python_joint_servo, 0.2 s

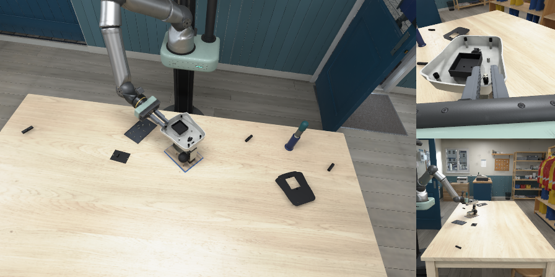R joints 48 55 32 109 76 50 23, 595 3 976, 49 83 -28, 86 -51 3, 15. Torso joints 588. Base. Camera 1219 159 1788, -57 4 -82, -7 99 9
arm.servo_j([0.836, 0.961, 0.564, 1.907, 1.329, 0.872, 0.409])
arm.gripper.move(0.015)
torso.move(0.588)
base.move(0.000, 0.000, 0.000)

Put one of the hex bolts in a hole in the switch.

arm.servo_j([0.720, 0.812, 0.483, 1.919, 1.241, 0.739, 0.617])
